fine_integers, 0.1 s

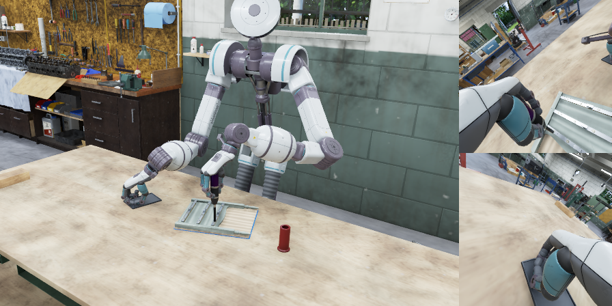R 756 -191 762, 0 0 -100, 46 -89 0, 0, tips 24 51 132, 28 67 135, 9 53 86. L 712 212 923, -4 3 -100, -98 20 4, 22, tips 22 -31 153, 34 -72 155, 5 -75 153. Base. Camera 1921 1086 1608, -79 -52 -33, -56 83 3
75559,-19090,76244,30465,7511,54,0,2403,5116,13249,2759,6716,13470,901,5341,8593,71151,21175,92274,19730,-24248,-696,2226,2152,-3079,15279,3427,-7222,15452,521,-7469,15296,0,0,0

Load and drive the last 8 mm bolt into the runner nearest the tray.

75419,-18931,76356,30500,7494,24,34,2422,5350,13155,2755,6540,13386,898,5399,8493,71134,21182,92397,19728,-24244,-697,462,2413,-6543,14076,3195,-5941,14991,729,-5527,14293,5,-21,-2
